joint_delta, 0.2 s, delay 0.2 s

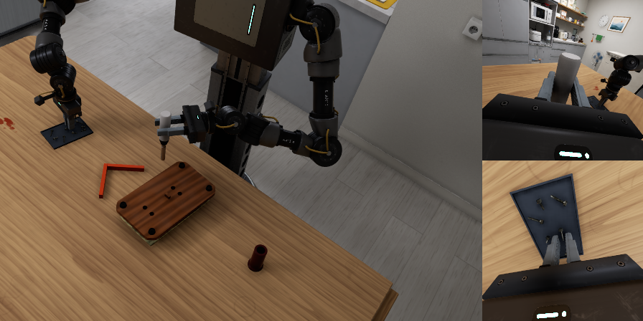R joints 39 57 -67 97 -70 -28 142, 391 -415 25, 0 0 -100, -39 -92 0, 13. L joints 20 28 -60 125 9 -27 28, 470 -13 304, 66 -75 -3, -75 -66 0, 30. Torso joints 834. Base. Camera 1307 457 1250, -66 -17 -73, -42 89 17

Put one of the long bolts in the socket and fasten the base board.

R491493498482517497482487 L500500500501500500500470 B500500500
